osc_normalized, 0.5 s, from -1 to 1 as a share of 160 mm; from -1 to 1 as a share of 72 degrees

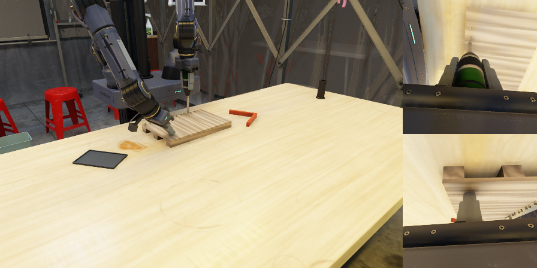R 447 -156 43, -7 61 -79, -99 -12 0, 0. L 291 33 157, -1 1 -100, 100 3 -1, 38. Base. Camera 1322 -703 477, -72 57 -40, 62 78 0

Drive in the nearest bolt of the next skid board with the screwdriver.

[0.000, 0.000, 0.000, 0.000, 0.000, 0.000, 1.00, -0.002, 0.001, -0.017, 0.000, 0.000, 0.000, 0.50, 0.000, 0.000, 0.000]
